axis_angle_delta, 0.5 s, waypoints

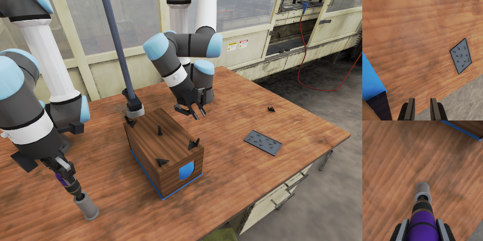R 464 -315 989, 0 0 -100, 87 50 0, 34. L 418 138 983, 29 40 -87, 18 87 46, 20. Camera 861 -183 1394, -67 38 -64, 50 87 -2

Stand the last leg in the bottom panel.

right position: 0.0 0.0 0.1; rotation: -0.26 -0.95 0.15 0.1; gripper: 2.4
left position: -3.3 19.0 -2.9; rotation: -0.44 0.82 -0.36 26.2
